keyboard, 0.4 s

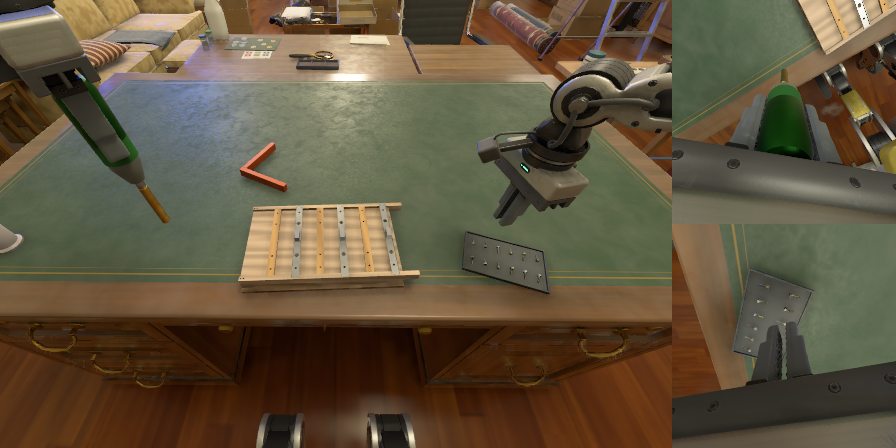R 289 356 317, 0 100 0, -21 0 98, 7. L -257 178 272, 1 100 0, 71 0 -71, 38. Base. Head 0 50. Camera 458, 0 77 64, 100 0 0

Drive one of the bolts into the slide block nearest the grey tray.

R> d4 f12 w5 q16 z2 L> x38
